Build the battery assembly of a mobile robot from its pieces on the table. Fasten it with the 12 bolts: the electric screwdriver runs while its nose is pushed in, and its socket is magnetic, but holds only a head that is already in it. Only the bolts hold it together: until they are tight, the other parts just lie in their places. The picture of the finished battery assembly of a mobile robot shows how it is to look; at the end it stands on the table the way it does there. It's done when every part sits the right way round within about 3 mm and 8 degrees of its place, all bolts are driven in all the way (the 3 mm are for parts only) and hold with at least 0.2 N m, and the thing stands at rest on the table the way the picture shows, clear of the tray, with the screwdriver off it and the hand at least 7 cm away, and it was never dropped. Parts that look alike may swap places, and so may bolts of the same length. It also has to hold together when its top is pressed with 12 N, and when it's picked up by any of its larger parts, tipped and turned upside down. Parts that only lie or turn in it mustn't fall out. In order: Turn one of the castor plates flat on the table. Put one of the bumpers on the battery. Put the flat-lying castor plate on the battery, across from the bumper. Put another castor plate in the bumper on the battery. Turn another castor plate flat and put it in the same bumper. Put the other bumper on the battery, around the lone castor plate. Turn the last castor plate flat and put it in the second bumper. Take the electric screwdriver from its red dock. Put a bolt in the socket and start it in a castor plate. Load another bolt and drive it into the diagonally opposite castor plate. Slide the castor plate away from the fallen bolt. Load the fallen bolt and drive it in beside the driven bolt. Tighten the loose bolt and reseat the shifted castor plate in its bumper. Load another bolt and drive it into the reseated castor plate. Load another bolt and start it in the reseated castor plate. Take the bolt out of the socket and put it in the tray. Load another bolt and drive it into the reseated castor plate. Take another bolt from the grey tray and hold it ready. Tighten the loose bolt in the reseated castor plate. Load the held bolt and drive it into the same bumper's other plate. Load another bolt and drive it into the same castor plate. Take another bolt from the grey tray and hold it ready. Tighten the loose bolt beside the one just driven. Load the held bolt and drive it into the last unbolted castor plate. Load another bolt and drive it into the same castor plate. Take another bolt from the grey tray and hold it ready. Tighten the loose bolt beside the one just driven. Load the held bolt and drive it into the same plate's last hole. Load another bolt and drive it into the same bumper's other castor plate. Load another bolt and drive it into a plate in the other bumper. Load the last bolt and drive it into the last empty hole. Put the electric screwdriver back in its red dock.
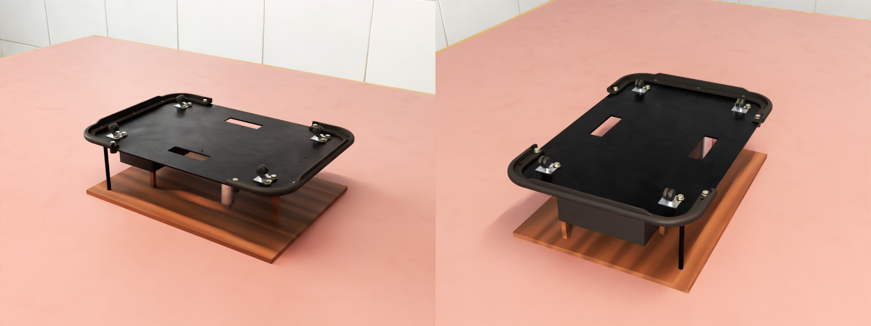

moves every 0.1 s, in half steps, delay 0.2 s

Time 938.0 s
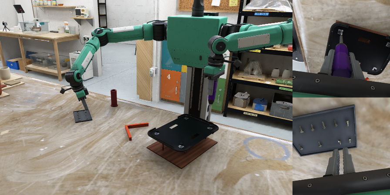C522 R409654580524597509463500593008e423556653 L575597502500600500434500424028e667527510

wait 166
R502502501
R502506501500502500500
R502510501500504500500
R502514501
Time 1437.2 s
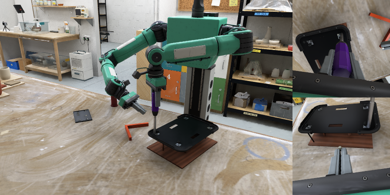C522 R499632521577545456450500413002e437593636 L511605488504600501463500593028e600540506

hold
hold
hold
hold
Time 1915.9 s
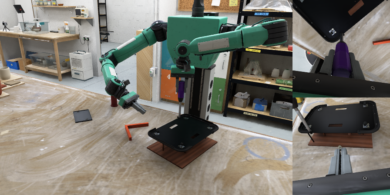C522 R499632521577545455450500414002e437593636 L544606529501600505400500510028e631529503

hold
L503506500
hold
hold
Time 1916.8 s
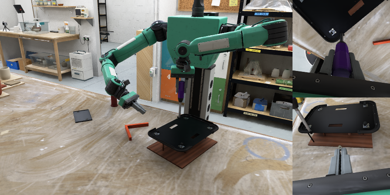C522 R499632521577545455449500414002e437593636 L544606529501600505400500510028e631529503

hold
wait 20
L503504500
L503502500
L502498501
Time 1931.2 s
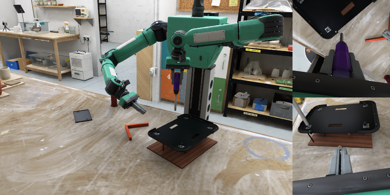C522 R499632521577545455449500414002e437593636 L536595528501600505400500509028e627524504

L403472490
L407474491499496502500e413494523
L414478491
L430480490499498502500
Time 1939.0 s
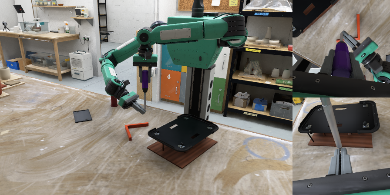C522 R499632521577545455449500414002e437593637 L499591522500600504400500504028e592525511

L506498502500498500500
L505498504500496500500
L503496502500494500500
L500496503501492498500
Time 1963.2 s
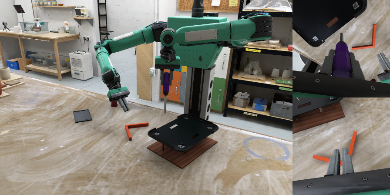C522 R473635534543567440418503444006e426574654 L527591513500600504400499504028e619525504

R409516545533556509500 L602508463
R412516549534556505500 L602506463e591508508
R410516555535556503500 L605504463
R416516557534554501500 L601504468
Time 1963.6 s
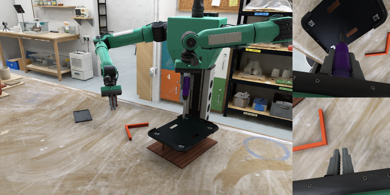C522 R454639543513583446402503481006e424568660 L549594505500600505400499504028e641527504

R417518558535556496500 L591510471
R421516556534556491500 L573510475
R423516557534556488500 L557510480
R426516560532554484500e498494489 L540508487
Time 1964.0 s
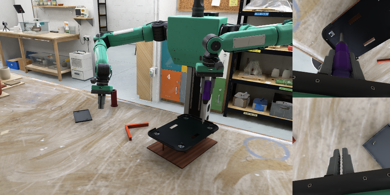C522 R434643555495595468403502523006e423565662 L570595497500600504400499504028e662530508

R429516559529554481500 L524506495e512502507
R428516556527554480500 L511502498
R430516555524554478500 L504498501
R436514550522550477500
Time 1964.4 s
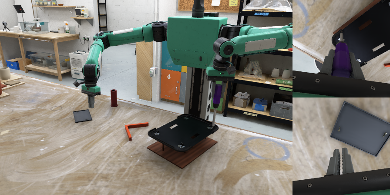C522 R418647568498600493421503561006e423564661 L579598494500600505400500504028e670532511

R445516541518544479500
R456518532513536482500
R468518523510526487500
R478514516506518492500
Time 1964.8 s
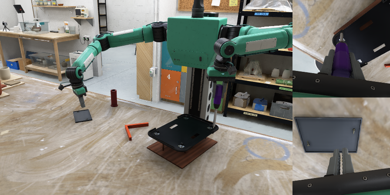C522 R403650578515599507450502586006e424567658 L580598494500600505400500504028e670532511

R487512510504510495500
R495508506501504498500
hold
hold
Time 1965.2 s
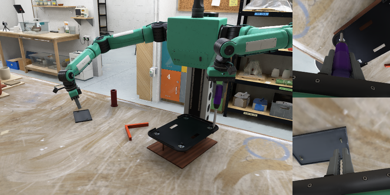C522 R398654582525597509463500593006e424569655 L580598494500600505400500504028e670532511

hold
hold
hold
hold
hold
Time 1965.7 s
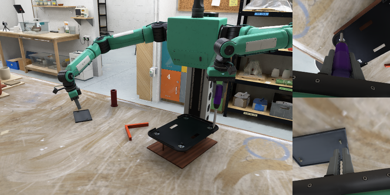C522 R397655582524597509464500593006e424570655 L580598494500600505400500504028e670532511

hold
hold
hold
hold
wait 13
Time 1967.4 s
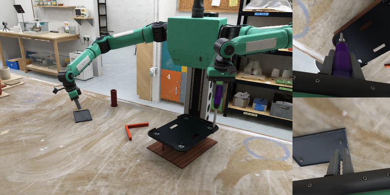C522 R397655582524597509464500593006e424570655 L580598494500600505400500504028e670532511

hold
hold
hold
hold
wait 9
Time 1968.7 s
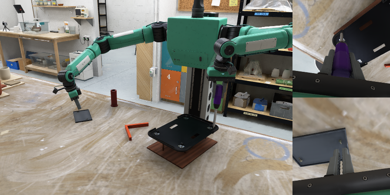C522 R397655582524597509464500593006e424570655 L580598494500600505400500504028e670532511

hold
hold
hold
hold
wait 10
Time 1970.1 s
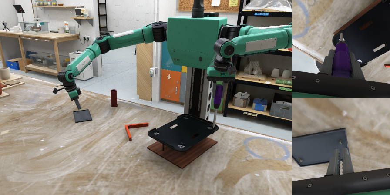C522 R397655582524597509464500593006e424570655 L580598494500600505400500504028e670532511

hold
hold
hold
hold
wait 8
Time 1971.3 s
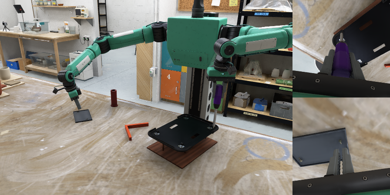C522 R397655582524597509464500593006e424570655 L580598494500600505400500504028e670532511

hold
hold
hold
hold
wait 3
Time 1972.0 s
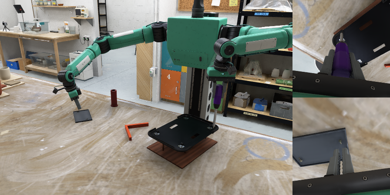C522 R397655582524597509464500593006e424570655 L580598494500600505400500504028e670532511

hold
hold
hold
hold
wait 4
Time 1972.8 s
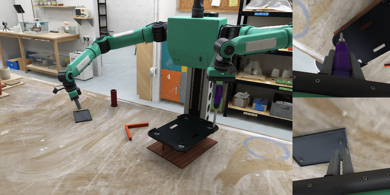C522 R397655582524597509464500593006e424570655 L580598494500600505400500504028e670532511

hold
hold
hold
hold
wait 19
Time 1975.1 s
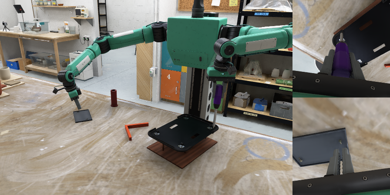C522 R397655582524597509464500593006e424570655 L580598494500600505400500504028e670532511

hold
hold
hold
hold
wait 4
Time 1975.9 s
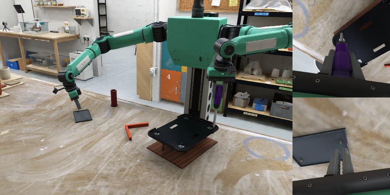C522 R397655582524597509464500593006e424570655 L580598494500600505400500504028e670532511

hold
hold
hold
hold
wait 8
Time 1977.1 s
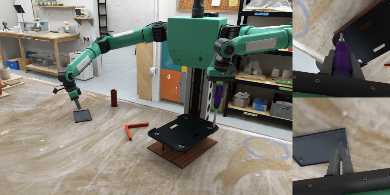C522 R397655582524597509464500593006e424570655 L580598494500600505400500504028e670532511

hold
hold
hold
hold
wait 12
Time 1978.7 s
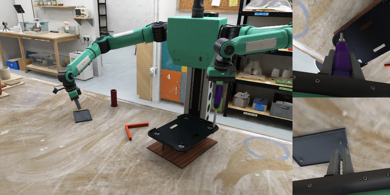C522 R397655582524597509464500593006e424570655 L580598494500600505400500504028e670532511

hold
hold
hold
hold
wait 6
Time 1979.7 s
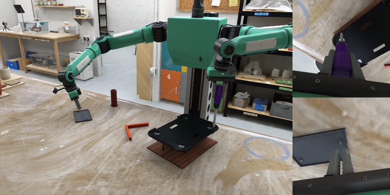C522 R397655582524597509464500593006e424570655 L580598494500600505400500504028e670532511

hold
hold
hold
hold
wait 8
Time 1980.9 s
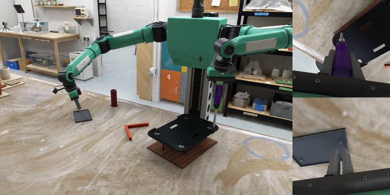C522 R397655582524597509464500593006e424570655 L580598494500600505400500504028e670532511

hold
hold
hold
hold
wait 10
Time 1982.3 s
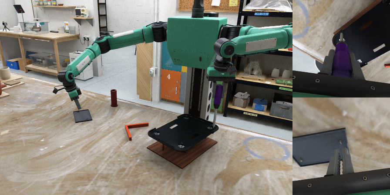C522 R397655582524597509464500593006e424570655 L580598494500600505400500504028e670532511

hold
hold
hold
hold
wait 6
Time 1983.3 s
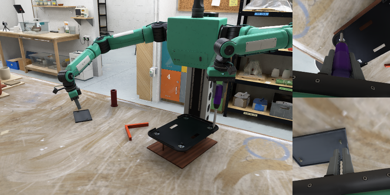C522 R397655582524597509464500593006e424570655 L580598494500600505400500504028e670532511

hold
hold
hold
hold
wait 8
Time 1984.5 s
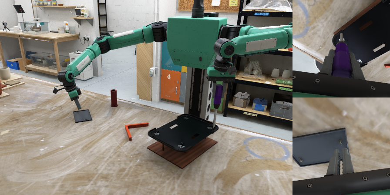C522 R397655582524597509464500593006e424570655 L580598494500600505400500504028e670532511

hold
hold
hold
hold
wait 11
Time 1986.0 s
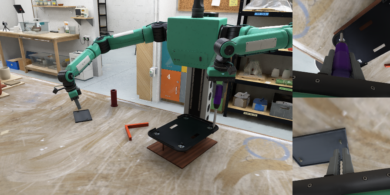C522 R397655582524597509464500593006e424570655 L580598494500600505400500504028e670532511

hold
hold
hold
hold
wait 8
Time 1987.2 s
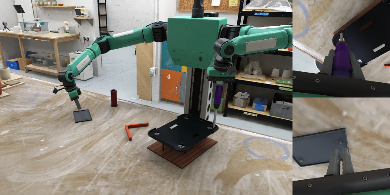C522 R397655582524597509464500593006e424570655 L580598494500600505400500504028e670532511

hold
hold
hold
hold
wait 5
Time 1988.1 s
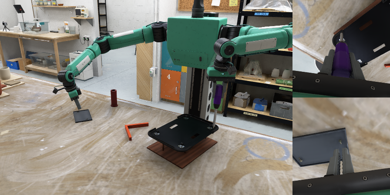C522 R397655582524597509464500593006e424570655 L580598494500600505400500504028e670532511

hold
hold
hold
hold
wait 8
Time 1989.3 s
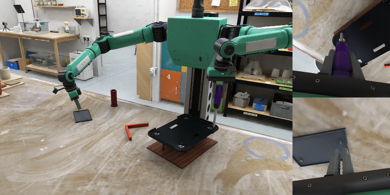C522 R397655582524597509464500593006e424570655 L580598494500600505400500504028e670532511

hold
hold
hold
hold
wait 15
